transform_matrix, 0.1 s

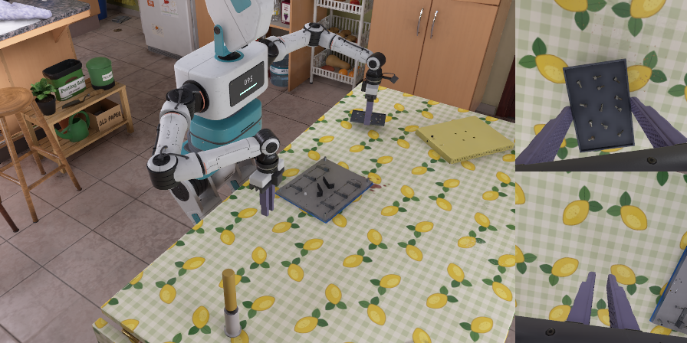R 400 -258 120, 0 0 -100, -4 100 0, 20. L 385 560 51, 0 0 -100, 32 -95 0, 96. Base. Camera 1045 -1211 1153, -46 65 -61, 82 57 -2
right matrix: -0.999 -0.044 0.004 0.400 -0.044 0.999 -0.003 -0.258 -0.004 -0.003 -1.000 0.120; gripper: 0.020
left matrix: 0.947 0.320 -0.003 0.385 0.320 -0.947 0.004 0.560 -0.002 -0.004 -1.000 0.051; gripper: 0.096
base: 0.000 0.000 0.000

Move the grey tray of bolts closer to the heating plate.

right matrix: -0.999 -0.044 0.004 0.400 -0.044 0.999 -0.002 -0.258 -0.004 -0.002 -1.000 0.119
left matrix: 0.948 0.318 -0.002 0.399 0.318 -0.948 0.001 0.525 -0.001 -0.001 -1.000 0.058; gripper: 0.086
